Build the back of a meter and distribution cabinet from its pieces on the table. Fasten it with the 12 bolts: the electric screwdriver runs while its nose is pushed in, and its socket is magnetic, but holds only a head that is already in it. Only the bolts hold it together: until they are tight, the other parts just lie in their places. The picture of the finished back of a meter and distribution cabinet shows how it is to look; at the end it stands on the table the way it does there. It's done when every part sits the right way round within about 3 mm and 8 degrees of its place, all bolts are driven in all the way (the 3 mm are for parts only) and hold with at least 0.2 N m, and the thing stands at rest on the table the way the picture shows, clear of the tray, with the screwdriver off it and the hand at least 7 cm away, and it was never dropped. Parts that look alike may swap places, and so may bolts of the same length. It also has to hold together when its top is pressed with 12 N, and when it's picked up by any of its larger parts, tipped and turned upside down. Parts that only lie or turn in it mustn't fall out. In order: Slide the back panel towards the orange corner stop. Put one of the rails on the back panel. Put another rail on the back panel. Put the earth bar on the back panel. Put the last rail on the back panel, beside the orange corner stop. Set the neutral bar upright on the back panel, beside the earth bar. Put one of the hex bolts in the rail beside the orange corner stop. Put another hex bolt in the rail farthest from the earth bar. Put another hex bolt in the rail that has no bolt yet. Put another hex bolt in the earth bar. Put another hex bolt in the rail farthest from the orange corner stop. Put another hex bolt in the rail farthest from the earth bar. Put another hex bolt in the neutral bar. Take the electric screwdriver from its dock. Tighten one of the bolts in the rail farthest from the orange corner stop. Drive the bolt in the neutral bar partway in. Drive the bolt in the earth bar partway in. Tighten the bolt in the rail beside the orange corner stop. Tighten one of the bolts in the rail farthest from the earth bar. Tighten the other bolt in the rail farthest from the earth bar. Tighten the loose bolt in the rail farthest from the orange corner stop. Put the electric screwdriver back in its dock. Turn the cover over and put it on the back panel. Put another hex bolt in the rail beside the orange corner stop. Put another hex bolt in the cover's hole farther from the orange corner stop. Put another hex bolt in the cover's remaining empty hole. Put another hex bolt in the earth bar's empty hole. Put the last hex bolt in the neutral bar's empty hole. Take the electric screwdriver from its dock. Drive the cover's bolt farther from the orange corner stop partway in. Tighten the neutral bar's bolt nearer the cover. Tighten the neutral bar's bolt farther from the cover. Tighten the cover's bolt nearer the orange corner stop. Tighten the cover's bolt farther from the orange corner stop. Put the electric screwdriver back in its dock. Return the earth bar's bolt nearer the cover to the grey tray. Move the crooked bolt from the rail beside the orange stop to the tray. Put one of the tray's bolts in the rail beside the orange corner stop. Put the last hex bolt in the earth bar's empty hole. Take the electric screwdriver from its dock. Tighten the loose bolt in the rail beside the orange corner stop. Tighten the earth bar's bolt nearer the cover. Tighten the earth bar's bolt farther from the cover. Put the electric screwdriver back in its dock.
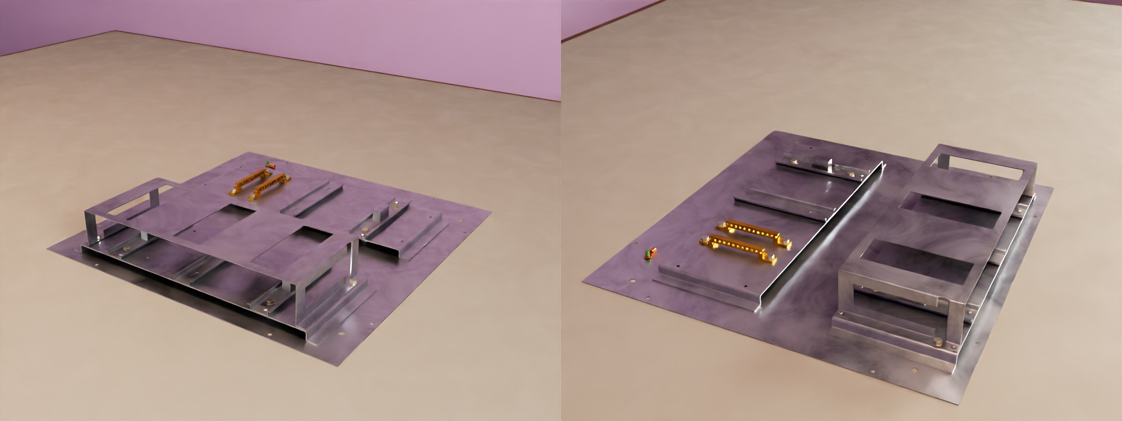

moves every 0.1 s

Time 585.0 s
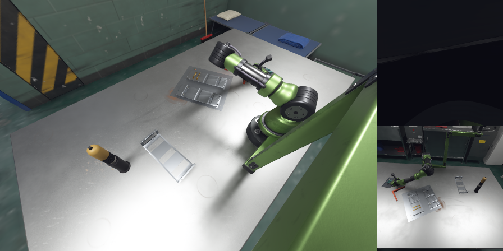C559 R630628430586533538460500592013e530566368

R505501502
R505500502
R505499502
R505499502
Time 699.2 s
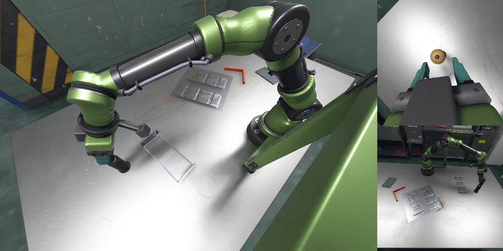C559 R438590282460591490477500597060e534525312

R483519496e482521498
R485518497
R489515498500500500500
R493512498
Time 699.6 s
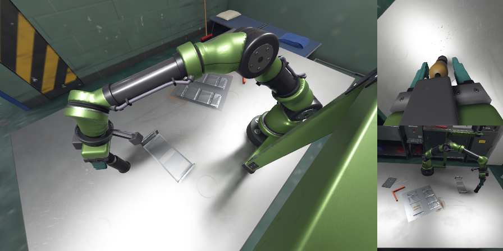C559 R432598281461592490477500597060e528533311

R496508499
R498503500
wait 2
R500500500
R500500500500500500460
R500500500500500500460
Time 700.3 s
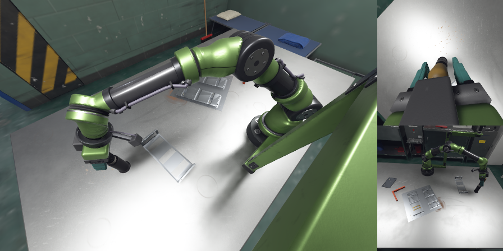C559 R431599281461591490477500597060e527534310

R500500500500500500460
hold
R500500500500500500460
R500500500500500500490
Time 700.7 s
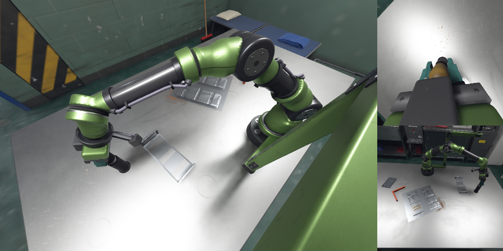C559 R431599281460591490477500597038e527534310

R500500500500500500490
R500500500500500500490
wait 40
R500499500
R500493501
R500485501
R500472501
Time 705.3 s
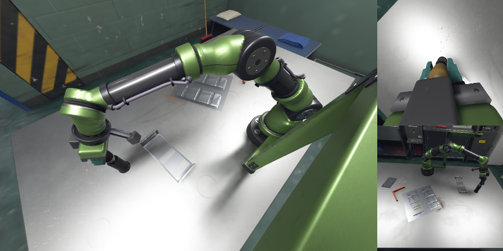C559 R431595281461591490477500597038e527534310

R501463500
R501458500
R502458502
R505462509501502498500
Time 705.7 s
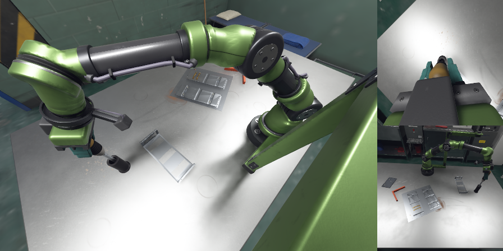C559 R432577282461592491477500597038e529532309

R509469518501504496500
R516481532501507494500
R522491543501510492500
R526497547501511491500
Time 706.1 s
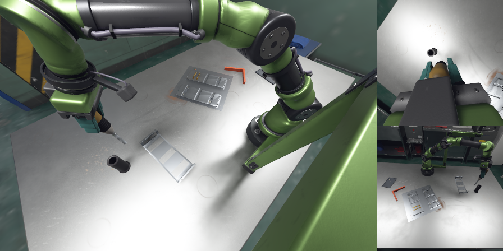C559 R440570297470595496489500599038e532527313

R527500549501511491500
R528502549501511493500
R527504548500511494500
R527504547500511496500
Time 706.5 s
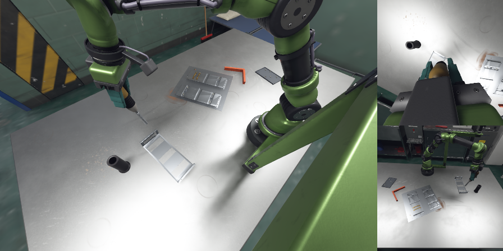C559 R452571319479598501506500600038e540519321

R527504547500511497500
R526505547500510498500
R525508547500510499500
R525510546500510501500
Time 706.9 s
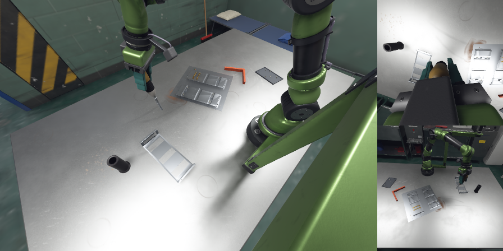C559 R463574339481598504522500598038e550512327

R525512545501510502500
R525513544501511502500
R525513542501511503500
R525514543502510505500
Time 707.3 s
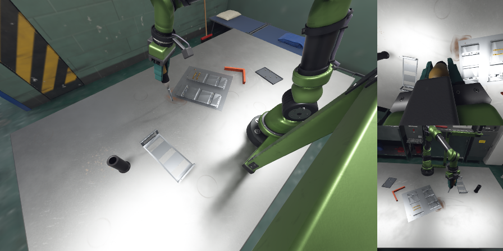C559 R473580356478597508535500594038e559508330

R525516544503509506500
R524516543504510506500
R522516539504510507500
R520516535503508506500
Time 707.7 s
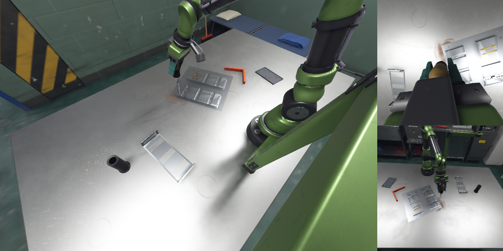C559 R484588377469593518550500586038e566506332

R517515530503506505500
R511513518502504503500
R506509508501502502500
R502504503
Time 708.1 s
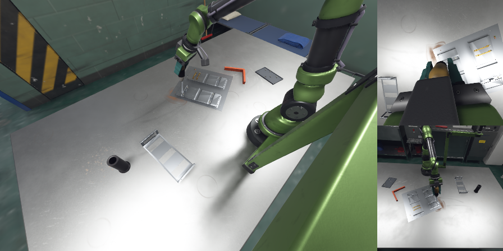C559 R489594384465591522555501584038e567506334

hold
R500500499
hold
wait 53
R501499500
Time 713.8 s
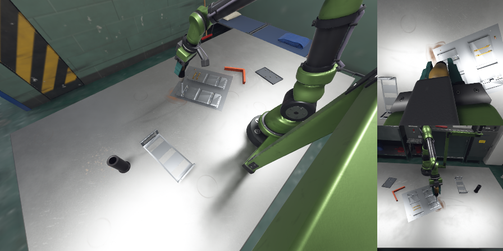C559 R489594384465591522554501584038e567506334

R503500500
R504502500
R504503500
R502503500
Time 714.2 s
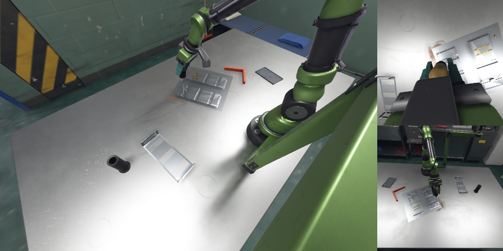C559 R490595384465591522554501584038e567506334

R501501500
hold
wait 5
R500500500
R501502500
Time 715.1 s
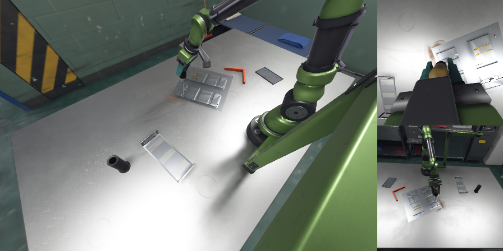C559 R490595384465591522554501584038e567506334

hold
hold
R500500500
hold
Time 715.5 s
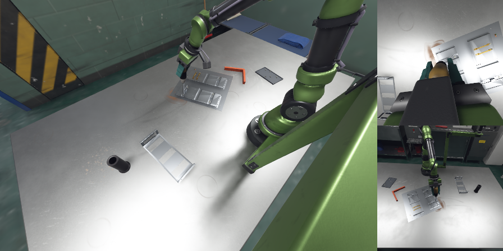C559 R491596384465591522554501584038e567506334

R500501500
hold
hold
R501501500
hold
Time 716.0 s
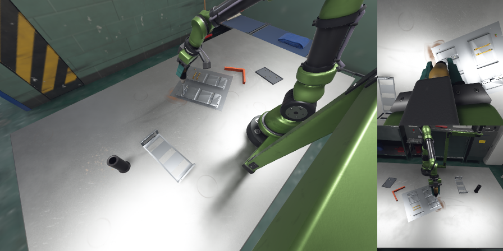C559 R491596384465591522554501584038e567506334

hold
hold
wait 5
R500502500
R500503500
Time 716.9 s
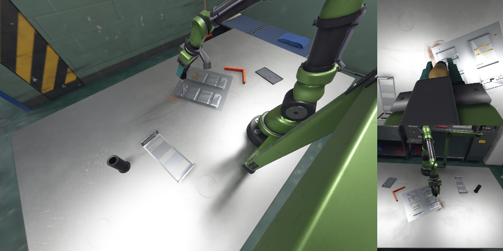C559 R491596384465591522554501584038e567506334

R500504500
R500505500
R500506501
R501506501
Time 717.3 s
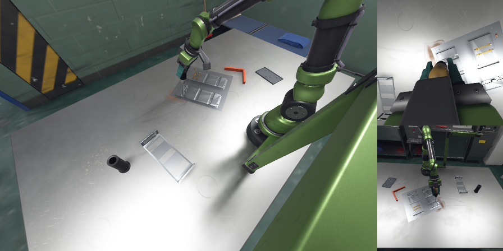C559 R491597384465591522554501584038e567506335

R500504500
R500504500
hold
hold
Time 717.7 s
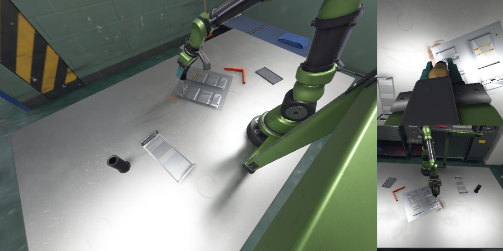C559 R491598384465591522554501584038e567506335

hold
hold
hold
R500504500
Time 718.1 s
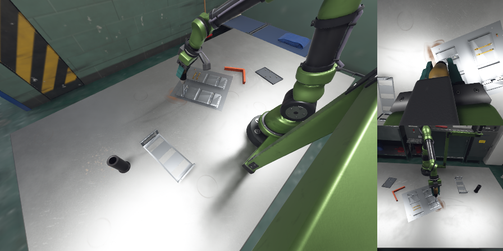C559 R491598384465591522554501584038e567506335

hold
hold
hold
R500504500
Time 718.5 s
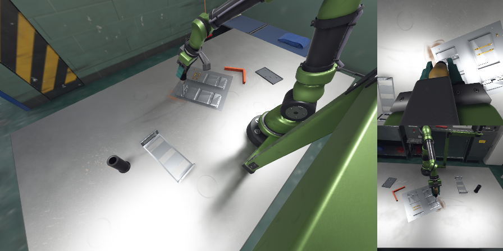C559 R491598384465591522554501584038e566506335

hold
R500504500
hold
hold
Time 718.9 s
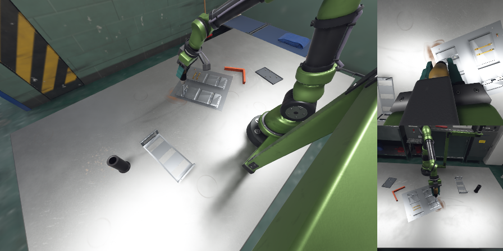C559 R490598384465591522554501584038e566506335

hold
hold
hold
hold
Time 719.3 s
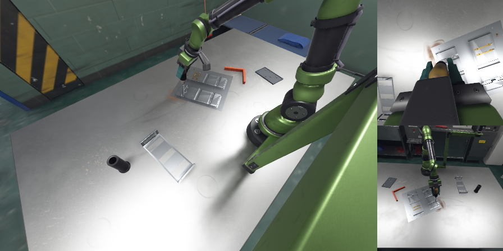C559 R490598384465591522554501584038e566506335

hold
hold
R500504501
hold
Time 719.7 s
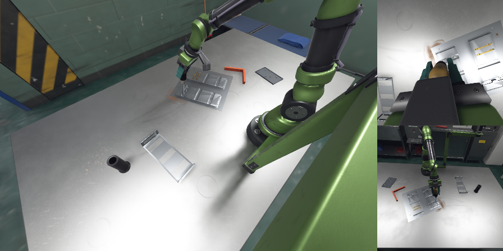C559 R490598384465591522554501584038e566506335

hold
R500504500
hold
hold
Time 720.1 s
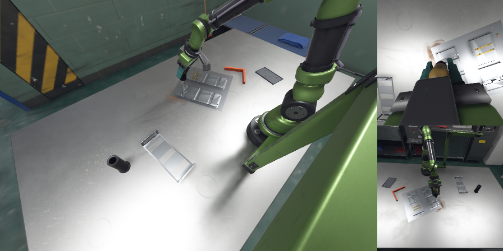C559 R490599384465591522554501584038e566506335

hold
hold
hold
hold
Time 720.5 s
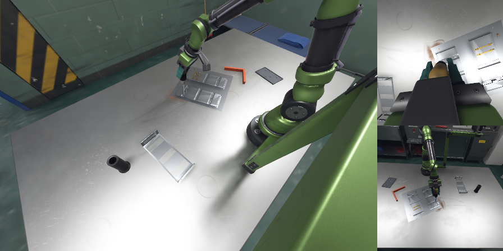C559 R490599384465591521554501584038e566506335

hold
hold
hold
R500502500
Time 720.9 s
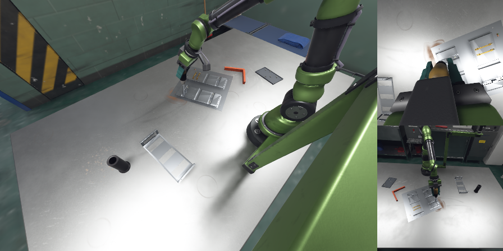C559 R490599384465591522554501584038e566506335

R500500501
R500499501
R501499501
R501499500
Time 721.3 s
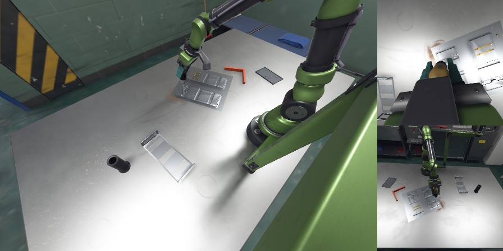C559 R491598384465591521554501584038e567506335

hold
hold
hold
hold
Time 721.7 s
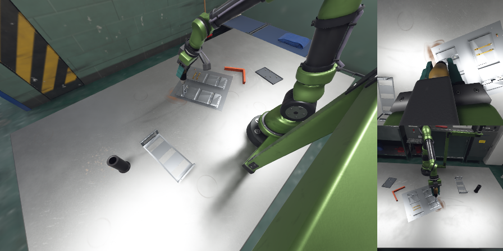C559 R491598384465591522554501584038e567506335

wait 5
R500499500
hold
R500498500
R500497500
hold
R500496500
R500494500
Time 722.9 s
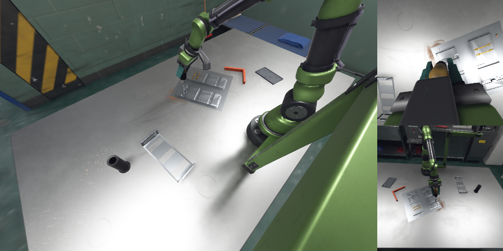C559 R490597384465591522554501584038e567506335

R500493500
R500492500
R500491500
R501493500
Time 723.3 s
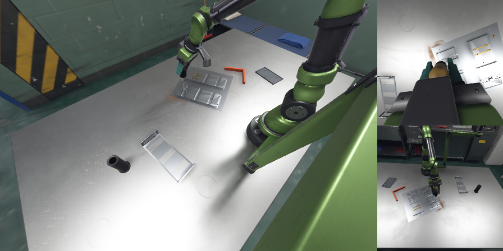C559 R491594384465591522554501584038e568506334

R501495500
hold
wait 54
R500499501
R502498505500501500500
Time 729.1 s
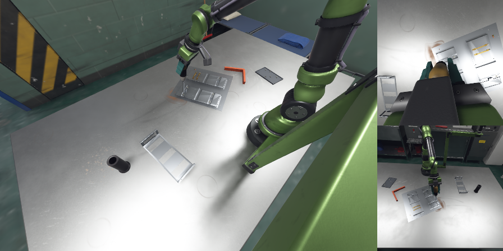C559 R491593384465591522554501584038e568505334

R504496511500502500500
R508492522500503500500
R512490532501504500500
R515491541501505500500
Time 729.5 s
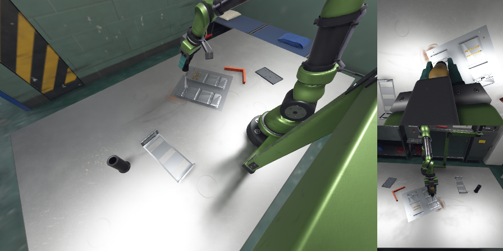C559 R494590394467591524558500581038e569506336

R516492547500505500500
R518495549500506500500
R519498548501506499500
R518502547501506500500
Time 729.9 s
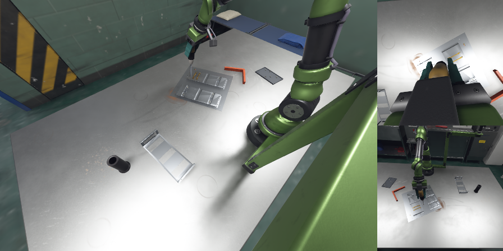C559 R502588415469591527565500576038e567509344

R516505545501506500500
R515508540501506500500
R512509534501505500500
R508509521
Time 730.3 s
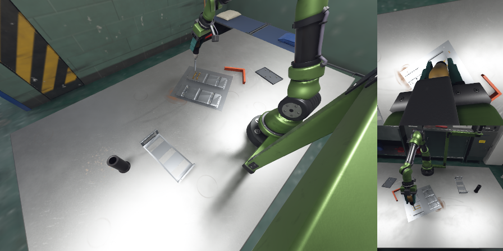C559 R508592433472591530571499570038e564514354

R504508509500501500500
R501504503
hold
hold
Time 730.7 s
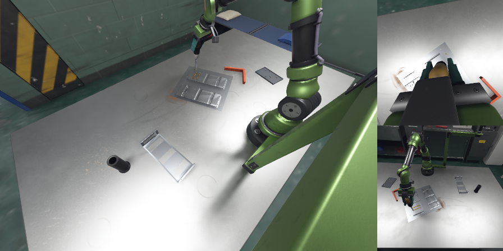C559 R509594436472591530572499569038e564515356

hold
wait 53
R500499500500501500500
R501499499500502500500
R502500499500504500500
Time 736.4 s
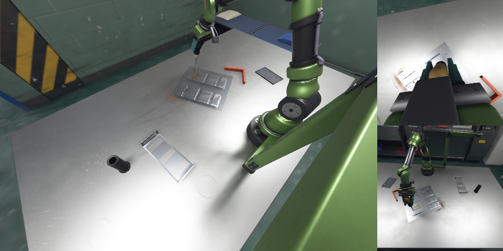C559 R510594435473591531574499568038e563515356

R503500498500507500500
R504501498500508500500
R503502498500505500500
R502502499500502499500
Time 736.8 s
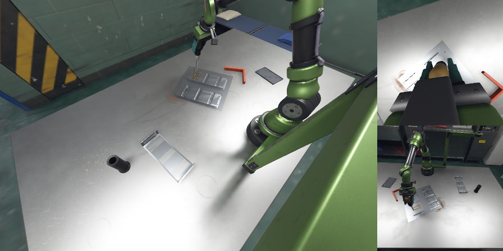C559 R511595435476591533579499561038e563515354

R500500500500501500500
hold
R500500500
hold
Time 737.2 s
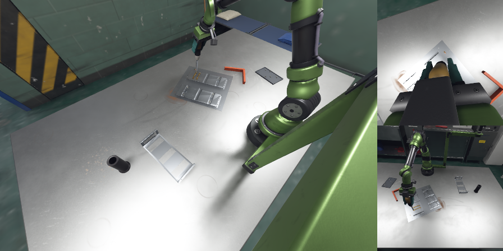C559 R511596435476591533580499560038e562515354

hold
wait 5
R501499499
hold
R500500500
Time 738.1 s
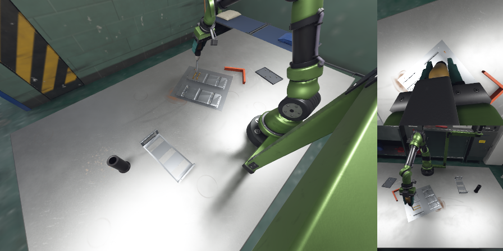C559 R511596434476591533580499560038e562514354

hold
R500501500
hold
hold
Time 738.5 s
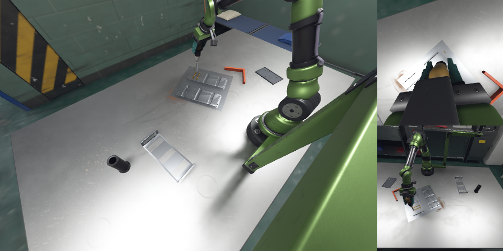C559 R511596435476591533580499560038e562515354

R500500500
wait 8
R500500500
R500502500
R500503500
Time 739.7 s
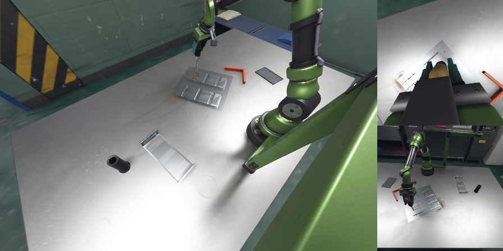C559 R511596435476591533580499560038e562515354

R500505500
R500506500
hold
hold
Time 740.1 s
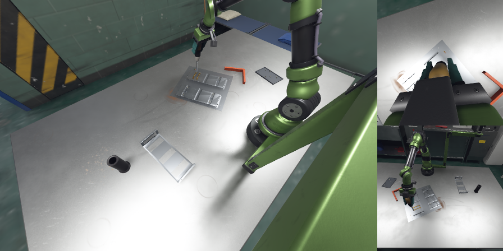C559 R511597435476591533580499560038e562515354

hold
hold
hold
R500505499
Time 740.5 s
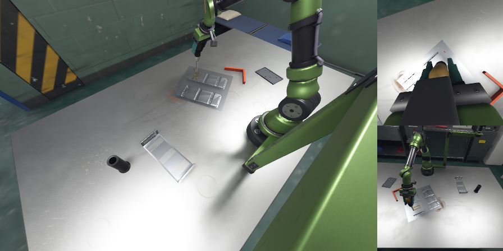C559 R511597435476591533580499560038e562515354

hold
hold
R500504500
hold
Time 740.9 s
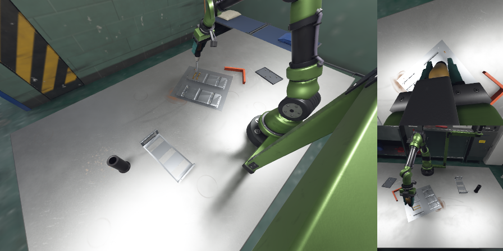C559 R511597435476591533580499561038e562515354

hold
hold
hold
hold
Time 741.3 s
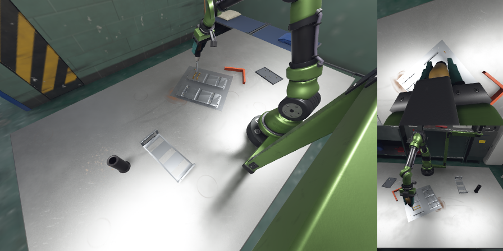C559 R511597435476591533580499561038e562515354

hold
hold
R500502500
R500500500
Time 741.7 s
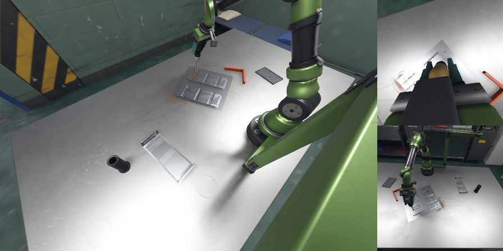C559 R511597435476591533580499560038e562515354

R500499500
R500499500
R500498500
R500497500
